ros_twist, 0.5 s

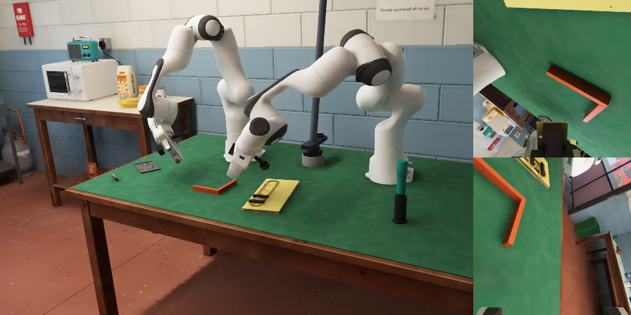R 469 -423 137, 50 75 -43, 59 6 80, 80. L 455 -103 141, -42 -63 -65, 83 2 -56, 12. Camera 1935 900 729, -79 -54 -30, -54 84 -7

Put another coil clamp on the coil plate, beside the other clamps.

right_twist: {linear: {x: 0.025, y: -0.139, z: -0.028}, angular: {x: -0.67, y: 0.11, z: 0.21}}
right_gripper: {position: 0.080}
left_twist: {linear: {x: -0.022, y: 0.063, z: -0.047}, angular: {x: 0.57, y: -0.38, z: 0.00}}
left_gripper: {position: 0.000}
